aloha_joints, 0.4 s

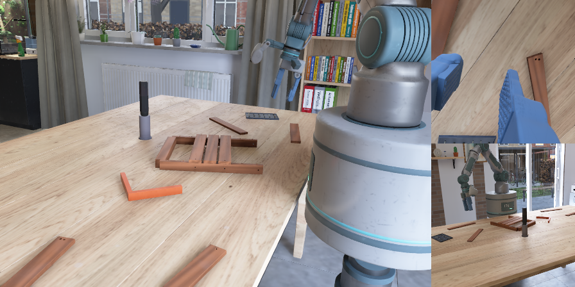R joints 58 41 101 22 38 -7, 386 -454 156, 23 9 -97, 90 35 24, 42. Torso joints 220. Base. Camera 63 860 405, 37 -87 -32, -91 -40 3
[1.008, 0.713, 1.756, 0.390, 0.669, -0.130, 0.46, 0.220, 0.000, 0.000, 0.000]

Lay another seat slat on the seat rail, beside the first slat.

[1.005, 0.730, 1.757, 0.390, 0.648, -0.130, 0.46, 0.174, 0.000, 0.000, 0.000]
